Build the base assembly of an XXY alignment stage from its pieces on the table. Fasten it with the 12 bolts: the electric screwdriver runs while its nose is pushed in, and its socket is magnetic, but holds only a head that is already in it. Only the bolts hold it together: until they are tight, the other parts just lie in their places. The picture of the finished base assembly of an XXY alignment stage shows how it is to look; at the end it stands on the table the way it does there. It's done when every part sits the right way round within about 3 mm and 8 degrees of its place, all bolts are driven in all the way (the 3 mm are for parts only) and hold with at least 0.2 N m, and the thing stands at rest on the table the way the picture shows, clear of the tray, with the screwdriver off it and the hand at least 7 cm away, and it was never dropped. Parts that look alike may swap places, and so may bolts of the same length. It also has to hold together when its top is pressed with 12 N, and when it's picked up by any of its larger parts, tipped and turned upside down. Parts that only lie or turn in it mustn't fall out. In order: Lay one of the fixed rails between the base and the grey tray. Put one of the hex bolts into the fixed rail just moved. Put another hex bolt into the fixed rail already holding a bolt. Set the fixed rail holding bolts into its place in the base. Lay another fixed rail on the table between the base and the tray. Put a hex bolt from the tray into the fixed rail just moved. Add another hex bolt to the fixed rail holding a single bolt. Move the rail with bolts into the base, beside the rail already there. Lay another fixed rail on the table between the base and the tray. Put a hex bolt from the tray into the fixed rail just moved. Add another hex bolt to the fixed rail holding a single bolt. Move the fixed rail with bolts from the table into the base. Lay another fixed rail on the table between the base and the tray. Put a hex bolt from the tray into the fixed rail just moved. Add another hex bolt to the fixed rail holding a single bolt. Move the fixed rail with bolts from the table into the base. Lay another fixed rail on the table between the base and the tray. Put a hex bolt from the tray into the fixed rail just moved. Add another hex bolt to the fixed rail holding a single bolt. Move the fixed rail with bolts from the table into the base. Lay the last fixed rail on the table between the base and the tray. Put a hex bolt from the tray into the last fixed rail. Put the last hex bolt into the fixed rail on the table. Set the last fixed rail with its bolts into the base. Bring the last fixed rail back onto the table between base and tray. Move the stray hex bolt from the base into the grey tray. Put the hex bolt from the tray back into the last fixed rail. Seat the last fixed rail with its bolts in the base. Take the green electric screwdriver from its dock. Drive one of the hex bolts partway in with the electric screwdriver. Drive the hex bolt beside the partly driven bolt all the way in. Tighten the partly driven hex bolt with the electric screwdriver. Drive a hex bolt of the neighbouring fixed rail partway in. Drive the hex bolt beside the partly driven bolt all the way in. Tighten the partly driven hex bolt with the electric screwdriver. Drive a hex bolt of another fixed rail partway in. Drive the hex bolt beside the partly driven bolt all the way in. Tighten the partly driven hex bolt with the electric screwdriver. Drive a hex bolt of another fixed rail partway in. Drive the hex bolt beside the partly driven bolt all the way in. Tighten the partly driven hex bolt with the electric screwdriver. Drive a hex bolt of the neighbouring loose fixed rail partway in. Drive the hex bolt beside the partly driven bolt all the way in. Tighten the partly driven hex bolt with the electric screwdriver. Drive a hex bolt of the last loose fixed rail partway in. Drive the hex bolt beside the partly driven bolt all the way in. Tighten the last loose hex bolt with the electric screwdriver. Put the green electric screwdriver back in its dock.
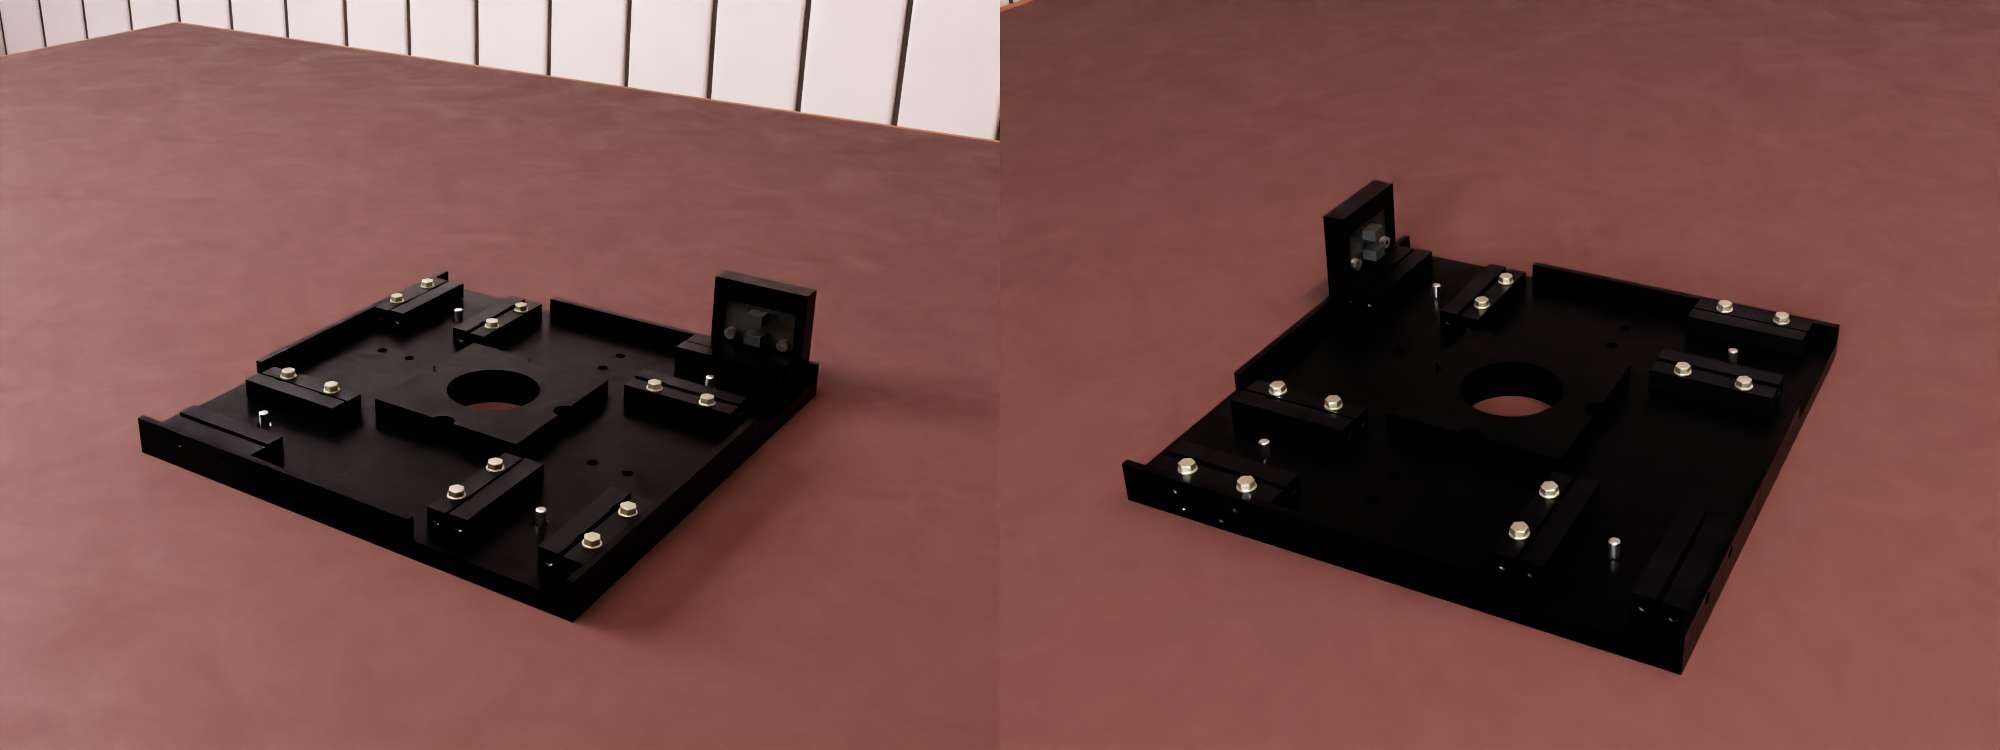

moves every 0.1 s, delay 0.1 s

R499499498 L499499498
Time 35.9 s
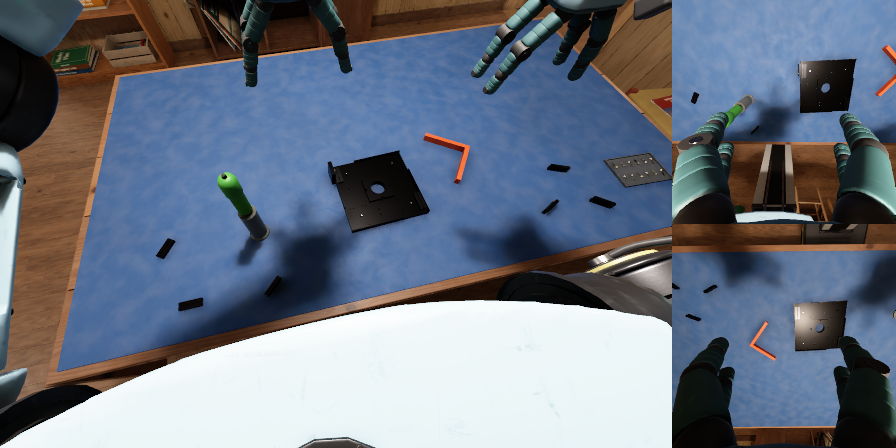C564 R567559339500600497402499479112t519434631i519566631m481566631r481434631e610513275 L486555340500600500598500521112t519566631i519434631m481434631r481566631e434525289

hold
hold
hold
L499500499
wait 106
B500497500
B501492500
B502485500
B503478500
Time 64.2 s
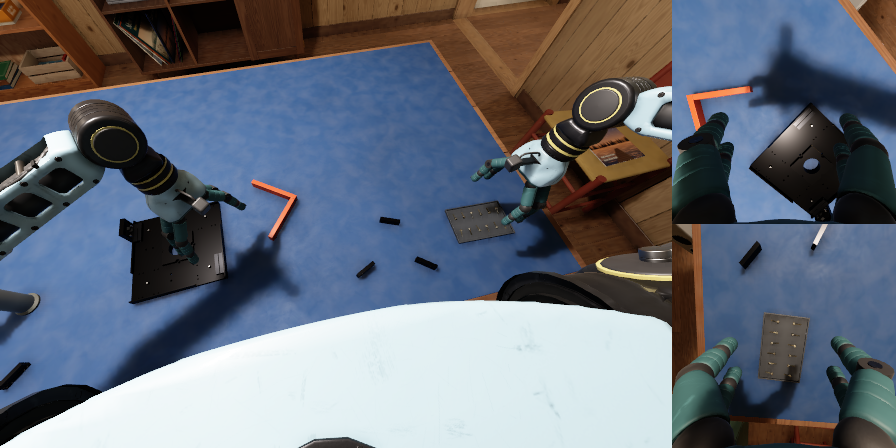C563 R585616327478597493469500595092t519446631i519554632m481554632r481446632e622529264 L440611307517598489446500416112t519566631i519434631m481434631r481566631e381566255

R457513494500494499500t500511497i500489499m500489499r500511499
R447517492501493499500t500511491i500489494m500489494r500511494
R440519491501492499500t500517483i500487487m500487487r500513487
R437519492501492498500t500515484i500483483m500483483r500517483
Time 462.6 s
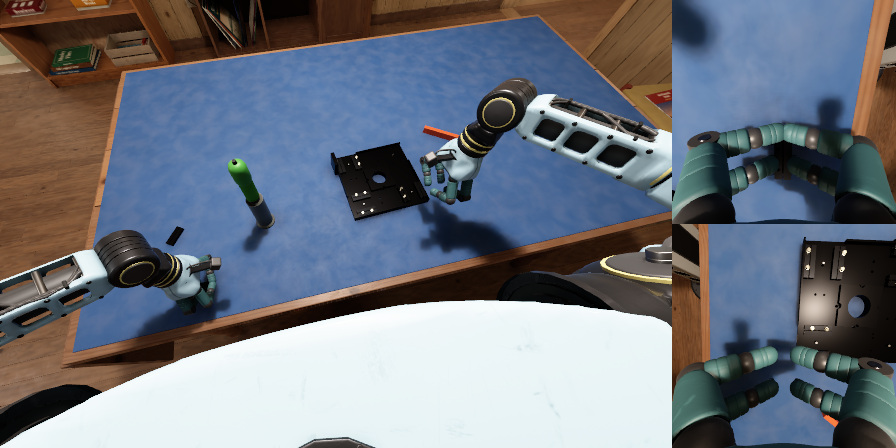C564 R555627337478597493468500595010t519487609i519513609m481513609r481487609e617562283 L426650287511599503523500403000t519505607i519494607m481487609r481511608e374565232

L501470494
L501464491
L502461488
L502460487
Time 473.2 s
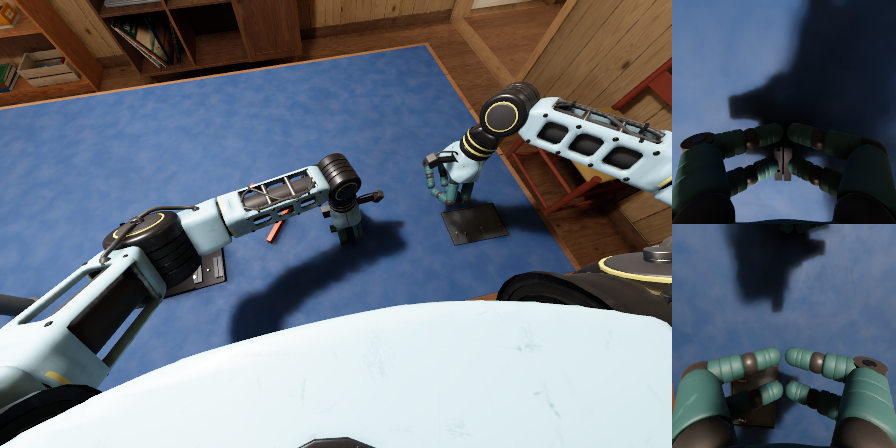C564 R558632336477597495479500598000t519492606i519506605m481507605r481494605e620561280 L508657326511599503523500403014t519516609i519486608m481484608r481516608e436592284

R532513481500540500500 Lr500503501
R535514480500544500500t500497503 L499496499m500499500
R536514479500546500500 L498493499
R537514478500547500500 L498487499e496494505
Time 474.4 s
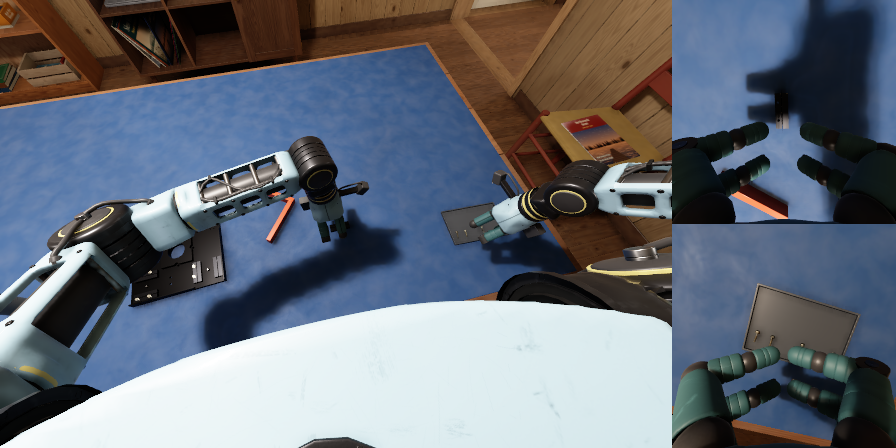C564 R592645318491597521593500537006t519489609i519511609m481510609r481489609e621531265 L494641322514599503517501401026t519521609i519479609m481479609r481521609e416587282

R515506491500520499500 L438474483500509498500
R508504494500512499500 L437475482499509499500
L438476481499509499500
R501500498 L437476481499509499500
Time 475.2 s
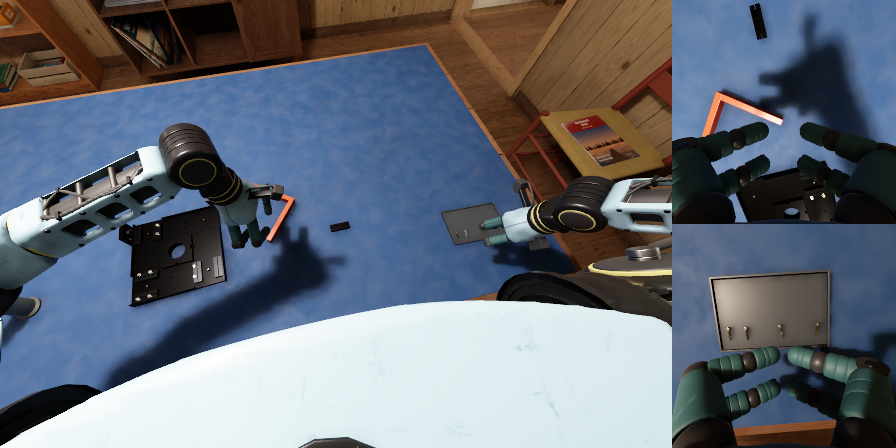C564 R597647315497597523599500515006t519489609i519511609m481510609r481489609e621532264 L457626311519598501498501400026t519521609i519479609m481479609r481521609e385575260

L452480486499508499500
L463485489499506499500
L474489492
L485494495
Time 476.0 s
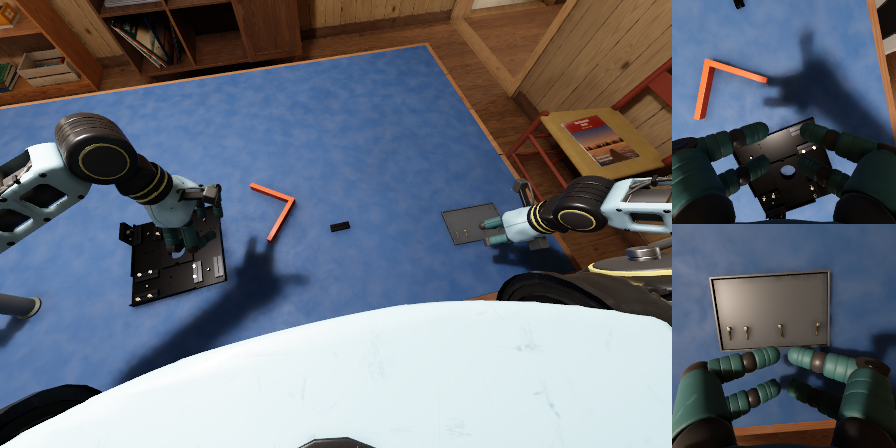C564 R598647316497597523599500515006t519489609i519511609m481510609r481489609e622532264 L440619306520598498489500401026t519521609i519479609m481479609r481521609e379569249

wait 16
R499501502
R499503506
R497506515500498500500
R495508524
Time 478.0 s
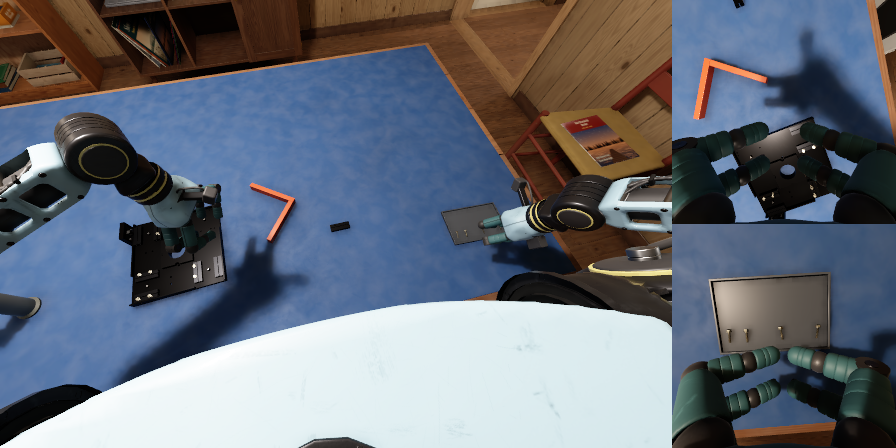C564 R597648317497597523599500515006t519489609i519511609m481510609r481489609e622532265 L440619306520598498489500401026t519521609i519479609m481479609r481521609e379569249

R493511529500497500500
R493513530501497500500
R494515523
R496516514501498500500
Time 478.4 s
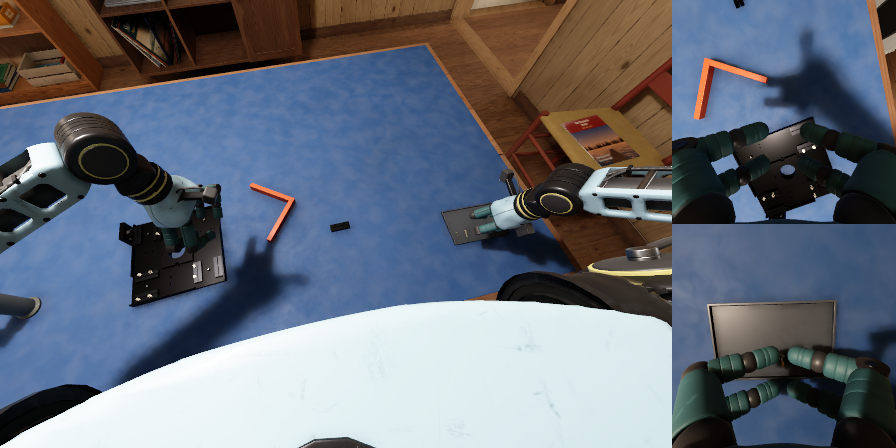C564 R595651325496597522598500518006t519489609i519511609m481510609r481489609e623540268 L440619306520598498489500401026t519521609i519479609m481479609r481521609e379569249

R497515506
R499514502
R500511500
R500508499
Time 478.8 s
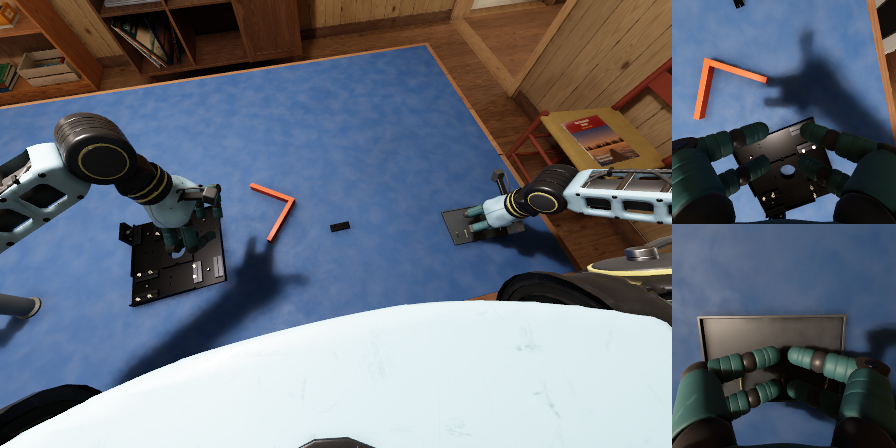C564 R595657328496597523598500519006t519489609i519511609m481510609r481489609e623547271 L440619306520598498489500401026t519521609i519479609m481479609r481521609e379569249

R500505499
R500503499
R500503499m500501501
hold
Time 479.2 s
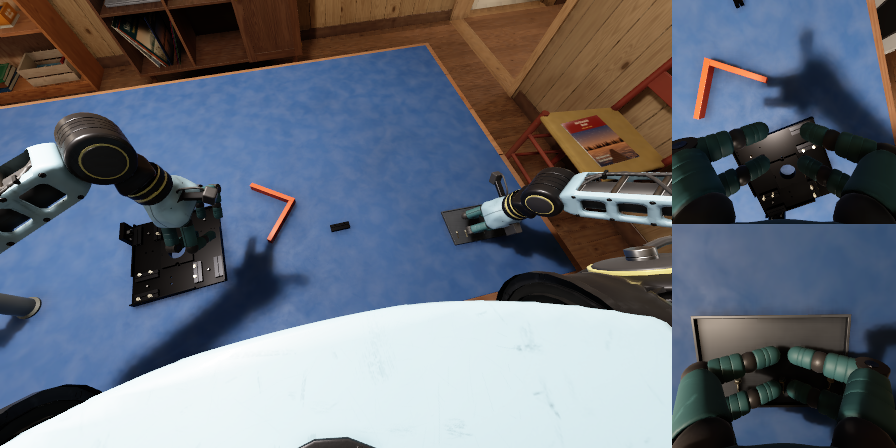C564 R595658328496597523598500519006t519489609i519511609m481510608r481489608e623548272 L440619306520598498489500401026t519521609i519479609m481479609r481521609e379569249

hold
Rt500505500i500495500m500496501r500504501
hold
Rt500505499i500495500
Rt500503500i500496500m500497502r500503502
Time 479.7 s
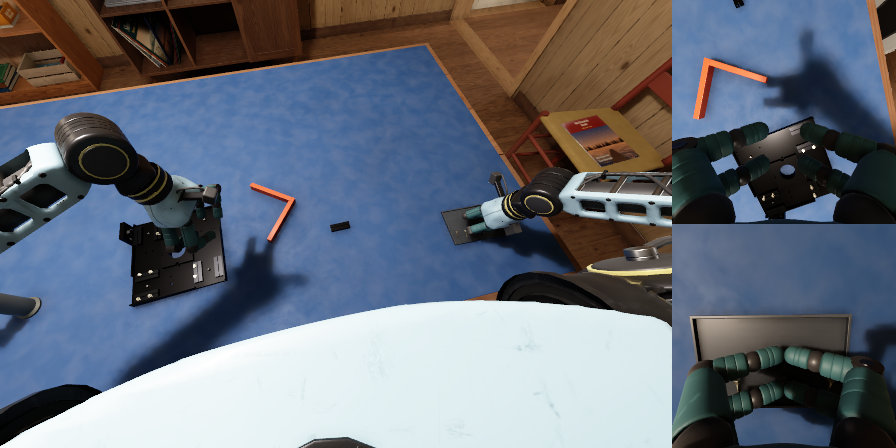C564 R595658328496597523598500519000t519493609i519507609m481506607r481493607e623548272 L440619306520598498489500401026t519521609i519479609m481479609r481521609e379569249

Rt500501499i500498499m500500501r500500501
Rt500503498i500496497m500498499r500502499
hold
hold
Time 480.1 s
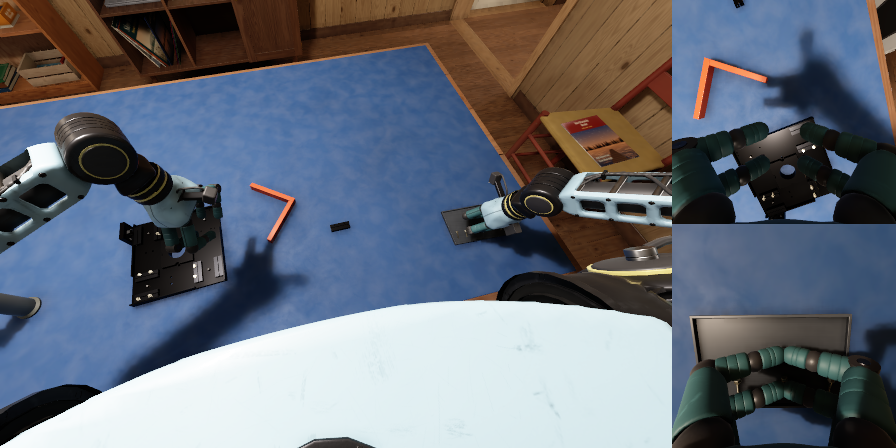C564 R595658328496597523598500519000t519494609i519506609m481505607r481494607e623548272 L440619306520598498489500401026t519521609i519479609m481479609r481521609e379569250

Rt500502498m500499500r500501500
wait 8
R500500499
R500498499
R499494499
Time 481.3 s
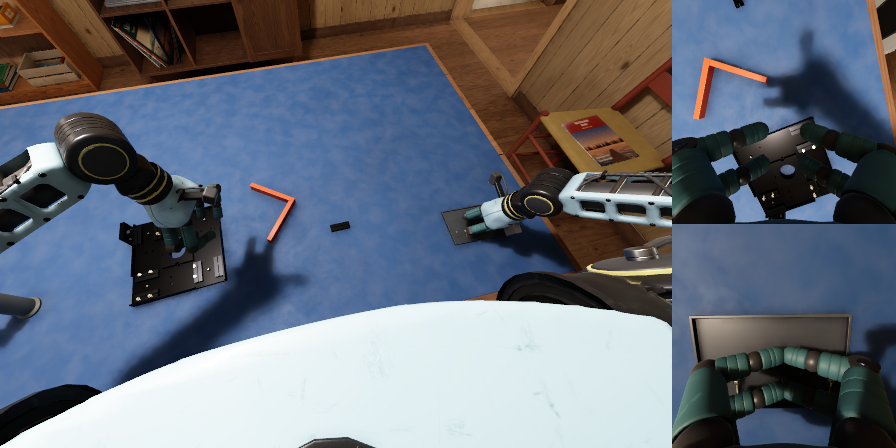C564 R595658328496597523598500519000t519494609i519506609m481505607r481495607e623548272 L440619306520598498489500401026t519521609i519479609m481479609r481521609e379569249

R499488499
R498480499500498500500t500503498i500496497m500498499r500502499
R495475499500493500500i500495497m500497499r500503499
R491473498501487500500t500504497i500495496m500497498r500503498
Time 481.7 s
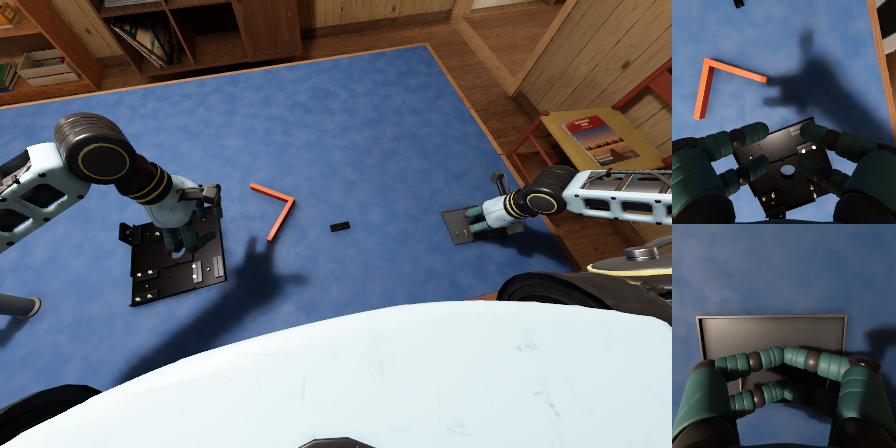C564 R595655328496597523598500519000t519494609i519506609m481505607r481495607e623546271 L440619306520598498489500401026t519521609i519479609m481479609r481521609e378569249

R487475498501479500500i500494496m500496498r500504498
R482479498501470501500t500505497i500493495m500495497r500505497
R477486498501463501500m500495496r500505496
R474493498501458501500t500505497i500492495m500494496r500506496
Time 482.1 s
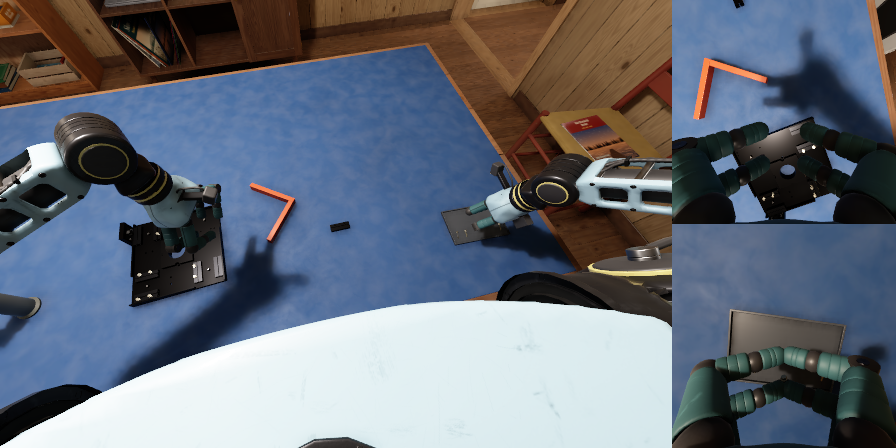C564 R590647328490597522591500542000t519495608i519506608m481505608r481495608e623540269 L440619306520598498489500401026t519521609i519479609m481479609r481521609e379569249

R471498498502457502500t500505496i500492494m500494495r500506495
R468499498503460503500t500506496i500491494m500493495r500507495
R464498499504464505500
R458496499504468507500
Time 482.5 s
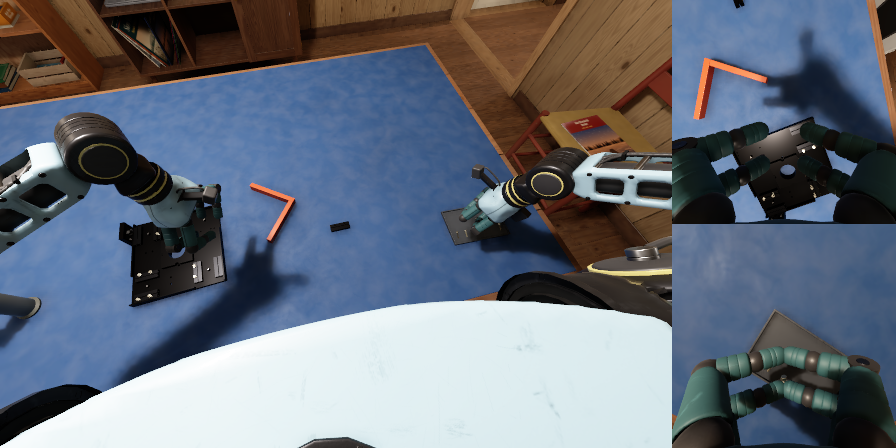C564 R581646328480596517564500577000t519495608i519506608m481505608r481495608e623543270 L440619306520598498489500401026t519521609i519479609m481479609r481521609e379569249

R451494499505472509500r500507494
R445493499505474511500i500491493
R440494499505475513500
R437497501505475514500
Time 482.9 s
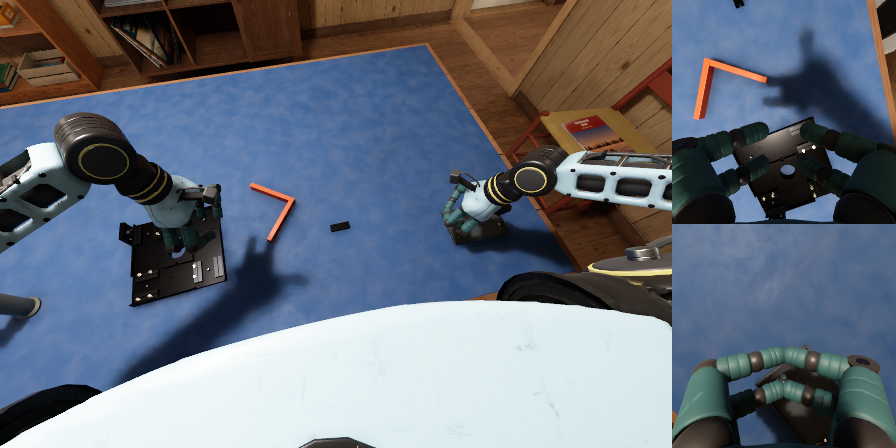C564 R565644329466593513538500593000t519495608i519506609m481505608r481495608e623549273 L440619306520598498489500401026t519521609i519479609m481479609r481521609e379569249

R435500502504475515500
R435503503503475516500
R434504503502475517500
R434504502501475517500e478553525
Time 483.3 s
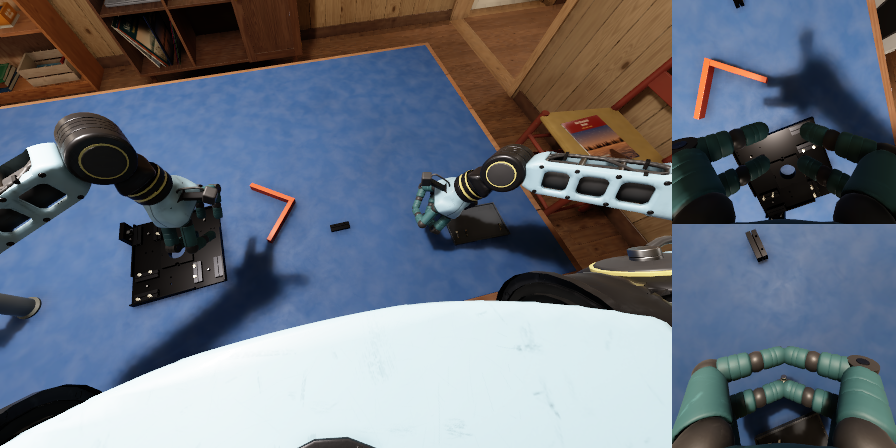C564 R544644329450586505511501599000t519495608i519506609m481505608r481495608e620564279 L440619306520598498489500401026t519521609i519479609m481479609r481521609e379569249

R436503501500476516500
R443503500500479514500
R453503500500482511500
R464502500500487508500
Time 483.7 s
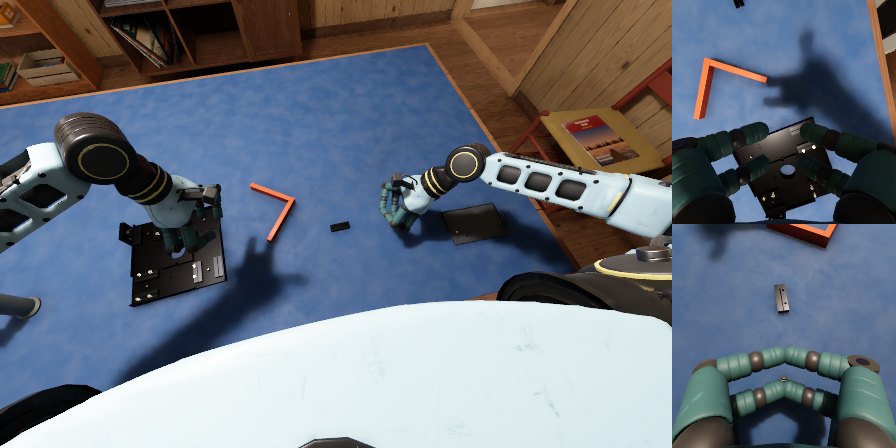C564 R524646330436577491486501599000t519495608i519506609m481505608r481495608e612578286 L440619306520598498489500401026t519521609i519479609m481479609r481521609e379569249

R476501499499491506500
R487500499
hold
hold
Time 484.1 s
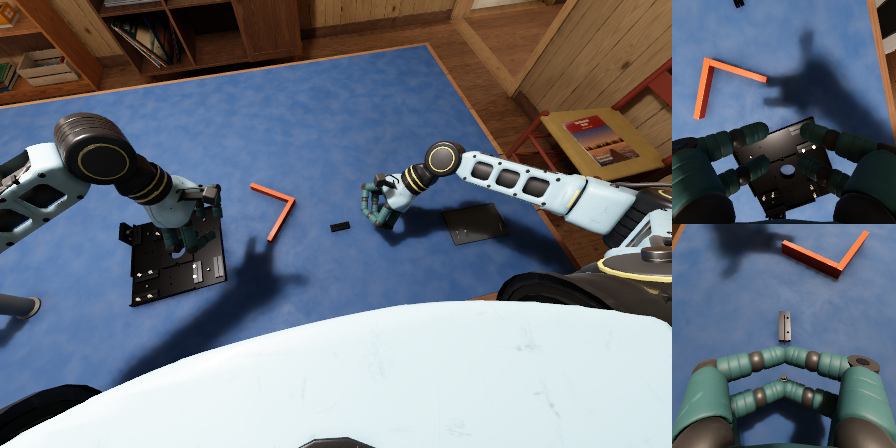C564 R517646329433573483476501597000t519495608i519506609m481505608r481495608e609583288 L440619306520598498489500401026t519521609i519479609m481479609r481521609e379569249

hold
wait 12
R497499499
R493499498500500502500
R485499496500501505500
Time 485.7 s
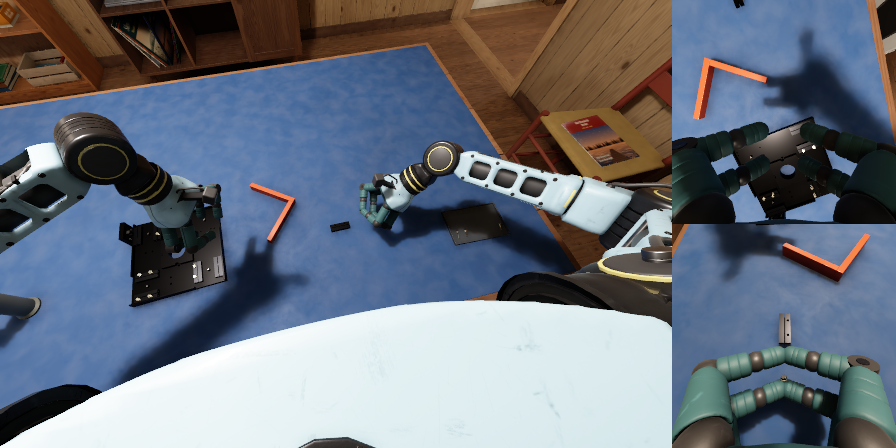C564 R516646329433572483476501597000t519495608i519506609m481505608r481495608e608583289 L440619306520598498489500401026t519521609i519479609m481479609r481521609e379569249

R476499494499501508500
R468498493498501510500
R463498494497501512500
R462499494497500512500
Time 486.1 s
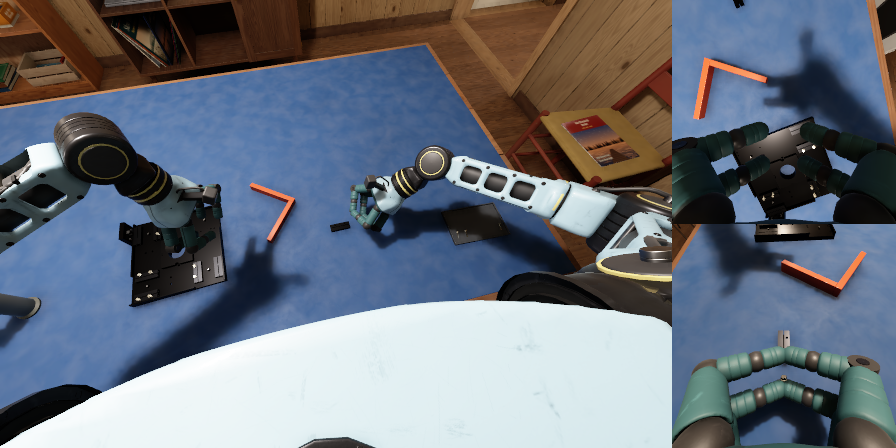C564 R507645328426565482477500597000t519495608i519506609m481505608r481495608e605587289 L440619306520598498489500401026t519521609i519479609m481479609r481521609e379569249

R464501494497500512500
R470505494498501511500
R477508494498501510500
R485509495499501508500
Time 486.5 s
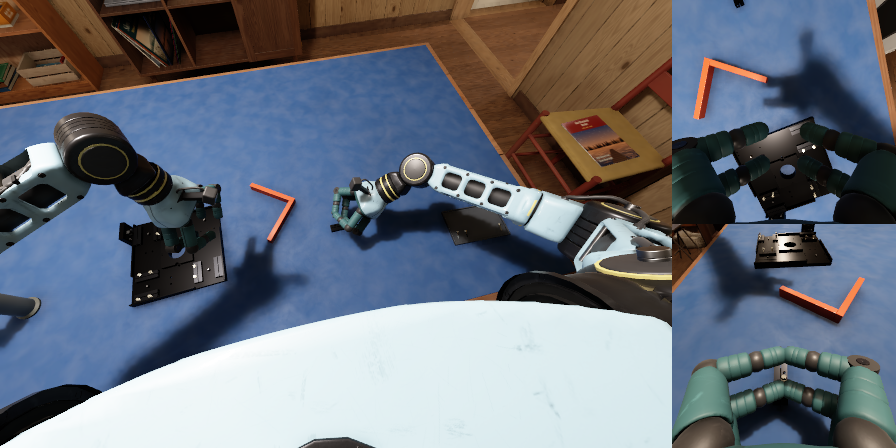C564 R497646326419555481477501597000t519495608i519506609m481505608r481495608e600594289 L440619306520598498489500401026t519521609i519479609m481479609r481521609e379569249

R491508497499500505500
R494506498500500503500
R497505499
R497505499500500501500
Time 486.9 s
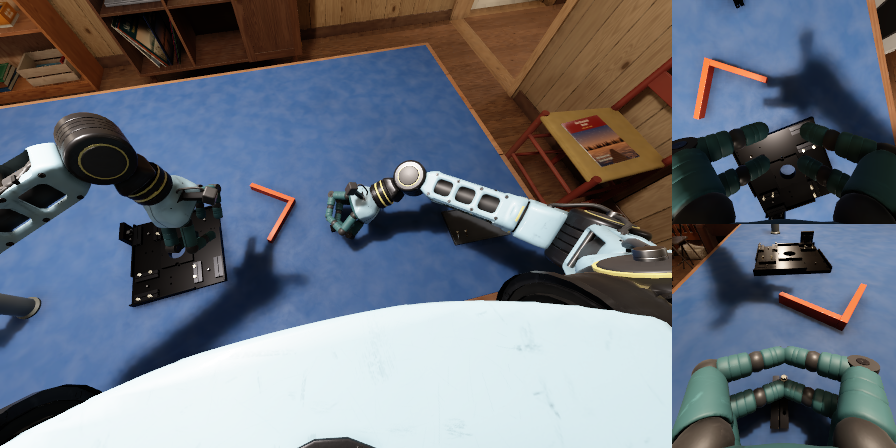C564 R494649326416551480477500597000t519495608i519506609m481505608r481495608e597597288 L440619306520598498489500401026t519521609i519479609m481479609r481521609e379569249

R498505499
R499504499
R500503499
R500503498
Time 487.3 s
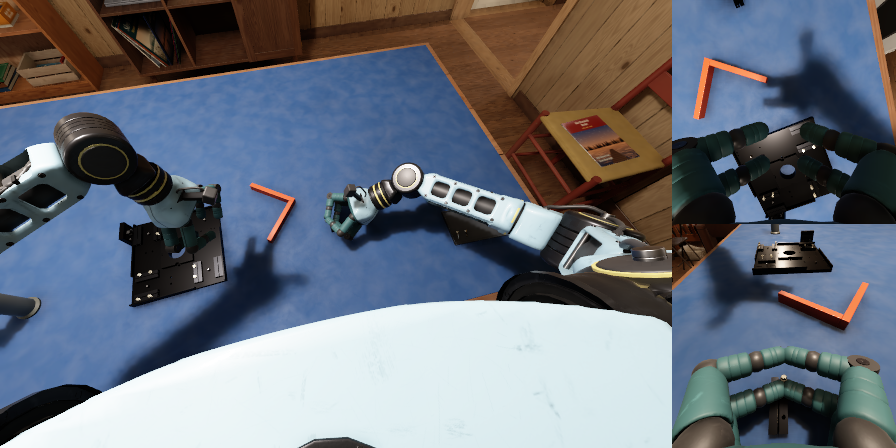C564 R494650325416551480477500597000t519495608i519506609m481505608r481495608e597597288 L440619306520598498489500401026t519521609i519479609m481479609r481521609e379569249

hold
R499502499
R499501499
R498501499
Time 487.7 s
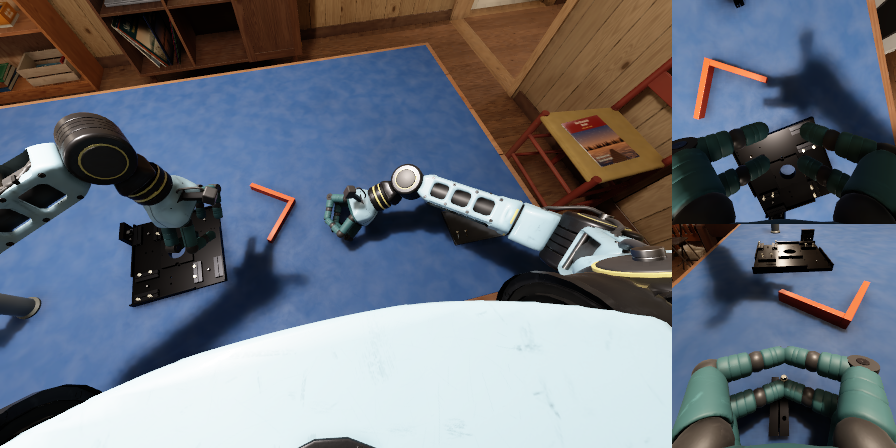C564 R493651325416551480477500597000t519495608i519506609m481505608r481495608e596598288 L440619306520598498489500401026t519521609i519479609m481479609r481521609e379569249

hold
R498500499500500501500
R499500499499500503500
R500499499498500507500
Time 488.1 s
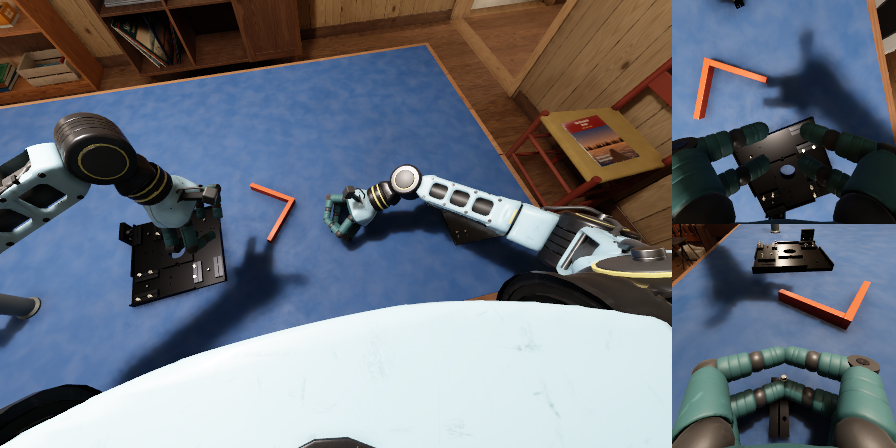C564 R493651325416550480477500597000t519495608i519506609m481505608r481495608e596598288 L440619306520598498489500401026t519521609i519479609m481479609r481521609e379569249

R501499500498500511500
R502499500497500514500
R503499500497501516500
R503499500496501517500
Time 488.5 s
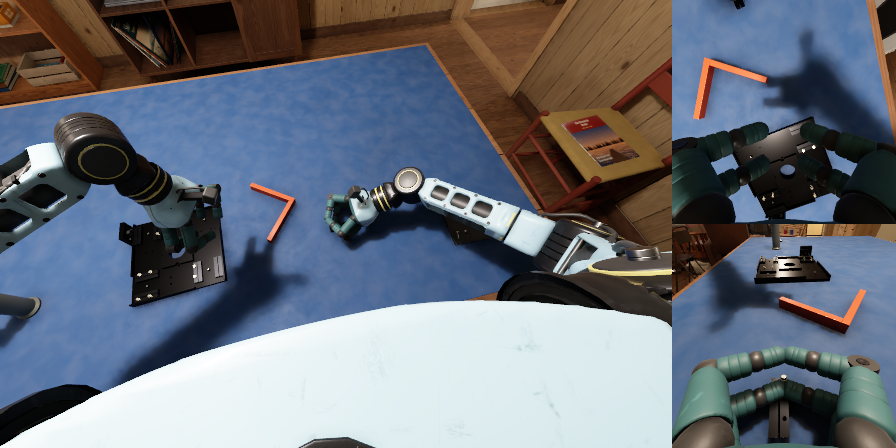C564 R493650325410539479477500597000t519495608i519506609m481505608r481495608e595601285 L440619306520598498489500401026t519521609i519479609m481479609r481521609e379569249

R504499500496501517500e490512491
R504499500496500517500
R504499499496500517500
R503499499497500514500
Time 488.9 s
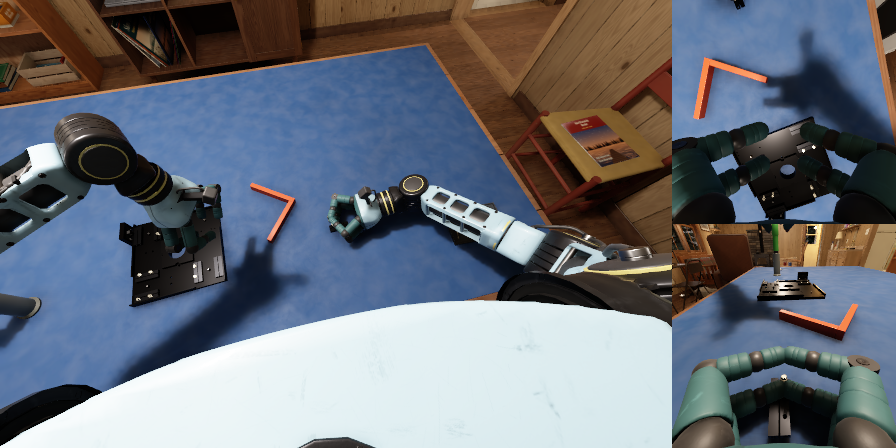C564 R494650326405521478477501597000t519495608i519506609m481505608r481495608e592605282 L440619306520598498489500401026t519521609i519479609m481479609r481521609e379569249

hold
hold
hold
hold
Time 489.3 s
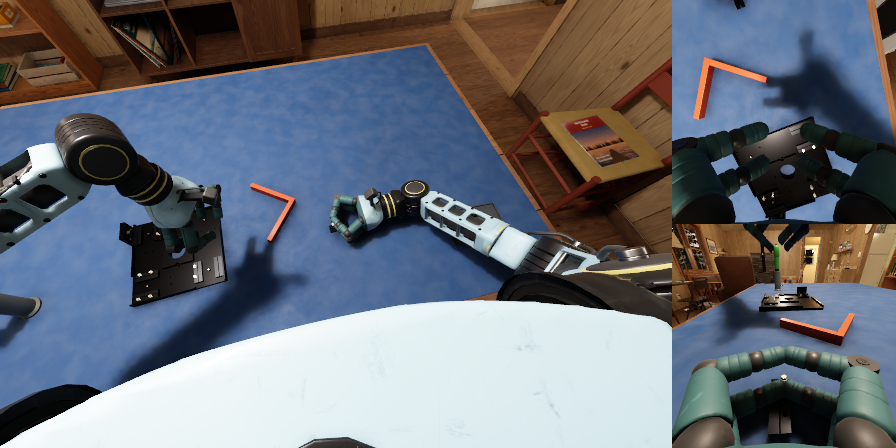C564 R494649325403513477477501597000t519495608i519506609m481505608r481495608e590607281 L440619306520598498489500401026t519521609i519479609m481479609r481521609e379569249

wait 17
Rt500504496i500492494m500494495r500506495
Rt500500498i500498497m500499498r500501498
Rt500494500i500504499m500506500r500495500
Rt500492501i500507501m500508502r500492502
Rm500508502r500491502
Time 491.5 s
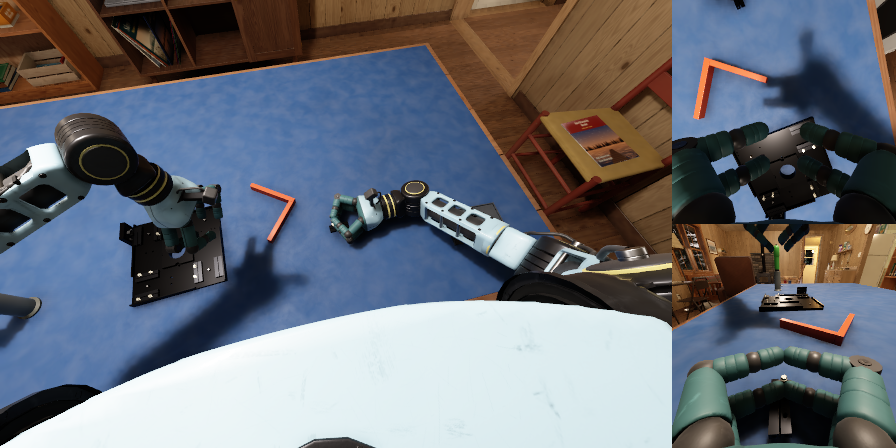C564 R494649325404513477477501597000t519492608i519508608m481507607r481493607e590607281 L440619306520598498489500401026t519521609i519479609m481479609r481521609e379569249

Rr500493502
Rt500499500r500494501
Ri500501500r500496501
hold
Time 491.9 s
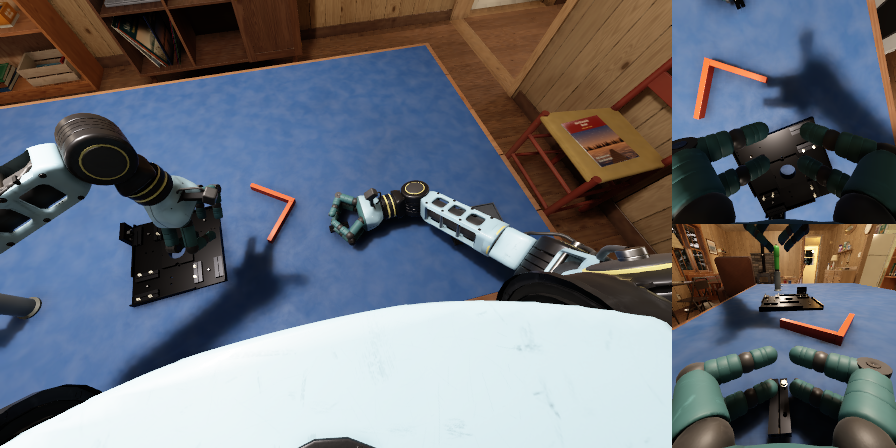C564 R494649325403513477477501597009t519487609i519513609m481513609r481485609e590607281 L440619306520598498489500401026t519521609i519479609m481479609r481521609e379569249

hold
Rr500500501
R501499500r500501500
R502499500r500502500
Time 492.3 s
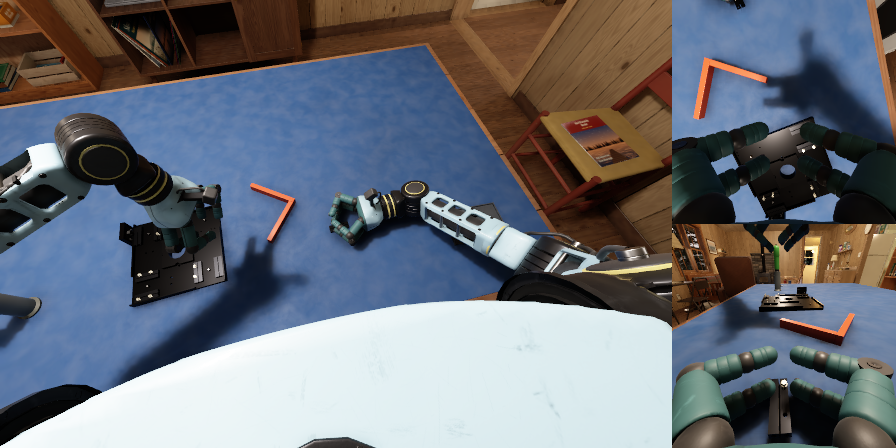C564 R494649325403513477477501597010t519487609i519513609m481513609r481484610e590607281 L440619306520598498489500401026t519521609i519479609m481479609r481521609e379569249

R503498500
R506496501r500502500
R509493501
R513487501
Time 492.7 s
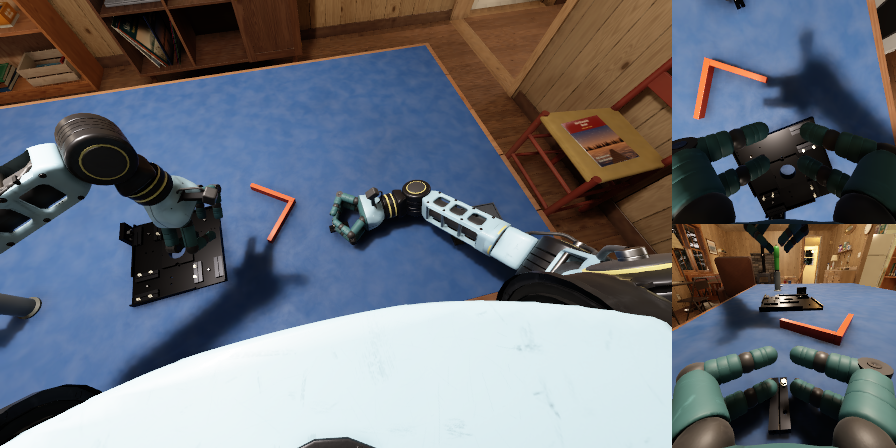C564 R496648326403513477477501597010t519487609i519513609m481513609r481486610e591606281 L440619306520598498489500401026t519521609i519479609m481479609r481521609e379569249

R517480501501501499500
R523473500501502495500t500501500i500498499m500498499r500502499
R530469497502505490500t500503498i500495497m500495497r500505497
R538470494503508483500t500505497i500492495m500492495r500508495
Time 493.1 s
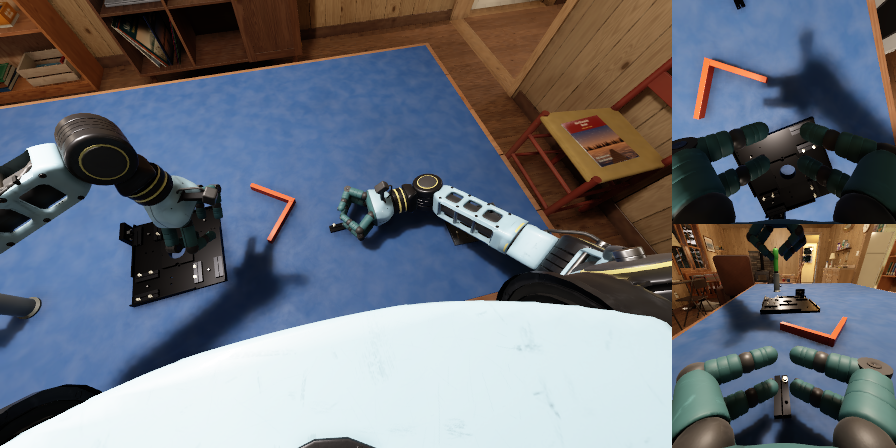C564 R502642326404518480480501598007t519488609i519511608m481512609r481488609e599601279 L440619306520598498489500401026t519521609i519479609m481479609r481521609e379569249

R546476490504511475500t500506496i500491494m500491494r500509494
R553487486504514469500t500499502i500502502m500502502r500499502
R558499483503516464500
R560508482501517462500
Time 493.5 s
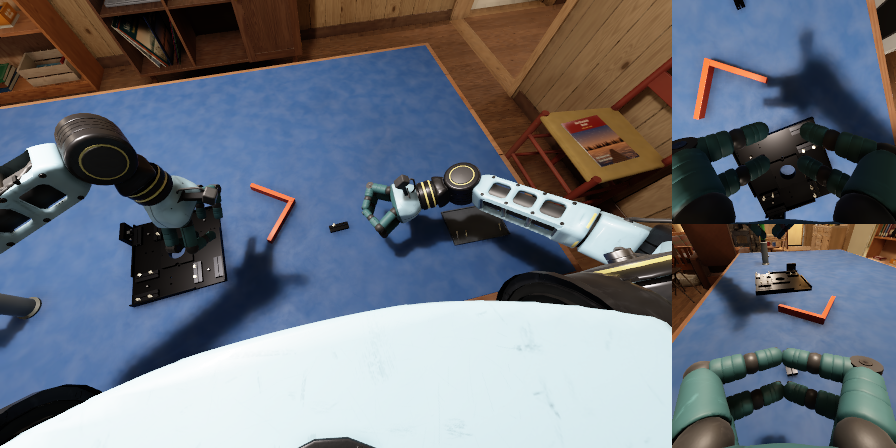C564 R518638324412547495494501600002t519490608i519508607m481509607r481491608e616579276 L440619306520598498489500401026t519521609i519479609m481479609r481521609e379569249

R561513482499518460500
R561514483497519461500
R560515483496520462500r500499500
R558514485494523465500
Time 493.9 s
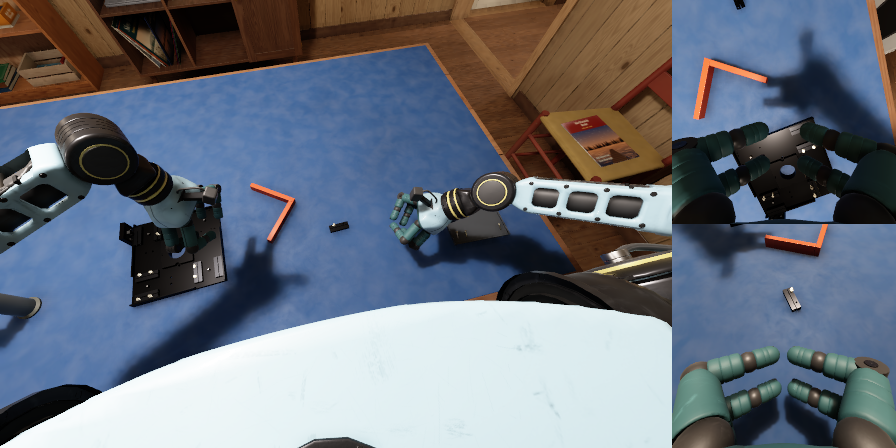C564 R538643319439579508514501599006t519489609i519511609m481511609r481489609e622556275 L440619306520598498489500401026t519521609i519479609m481479609r481521609e379569249

R555511487493527469500
R551508490493533476500
R546504493494539483500
R542502495495544489500
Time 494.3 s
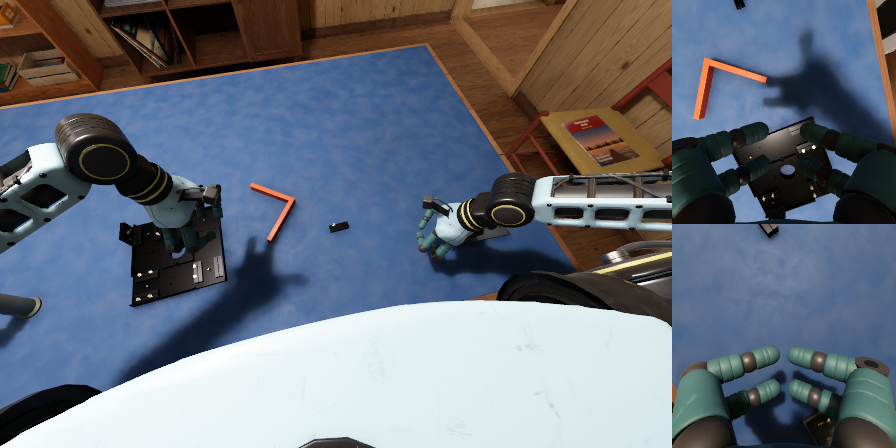C564 R554647315465592514540501592006t519489609i519511609m481511609r481489609e622548275 L440619306520598498489500401026t519521609i519479609m481479609r481521609e379569249

R539501496495546492500
R537501495496548495500
R536501495496548496500
R534500496496547497500
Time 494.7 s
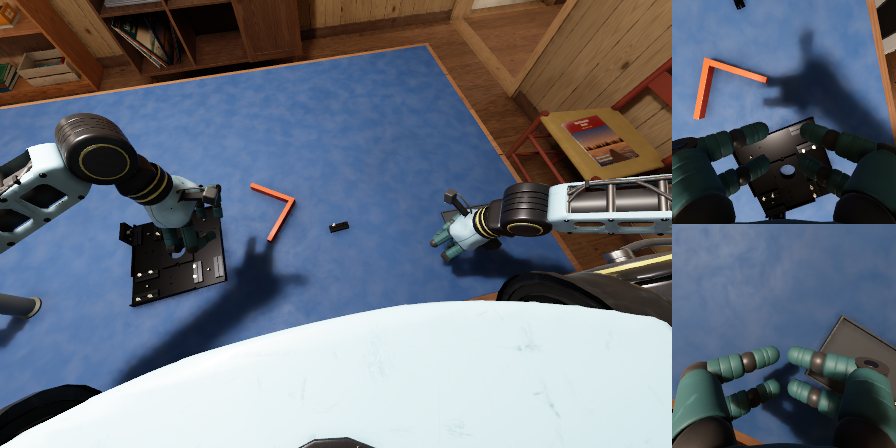C564 R568647314484596523582500557006t519489609i519511609m481511609r481489609e622540273 L440619306520598498489500401026t519521609i519479609m481479609r481521609e379569249

R532500497496543497500
R526500498497536498500
R520500498498527499500
R513500497499518499500
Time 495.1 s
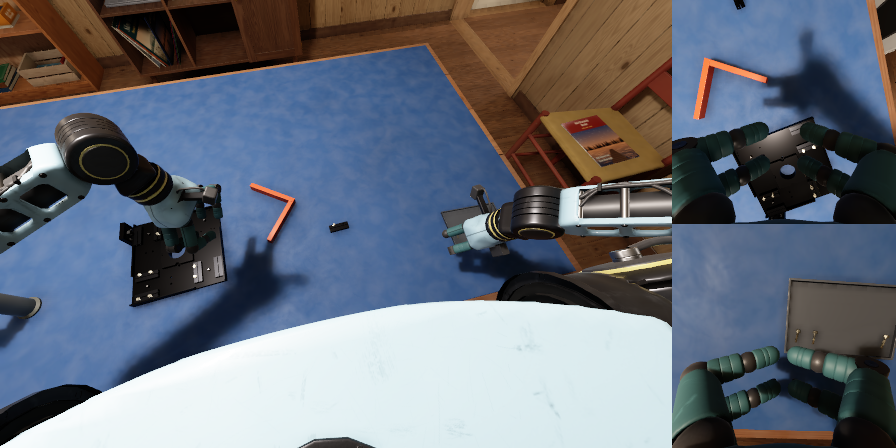C564 R578647313495597524598500520006t519489609i519511609m481511609r481489609e622537271 L440619306520598498489500401026t519521609i519479609m481479609r481521609e379569249

R507499498499510499500
hold
R501499499
hold
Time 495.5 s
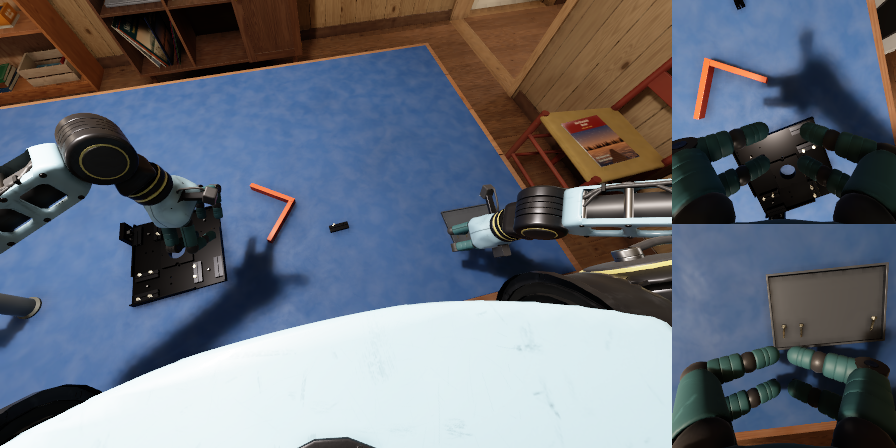C564 R580647312498597523599499511006t519489609i519511609m481511609r481489609e622537270 L440619306520598498489500401026t519521609i519479609m481479609r481521609e379569249

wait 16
R500500500
R499501503
R499503509500501501500
R498506519
R499509526500502500500
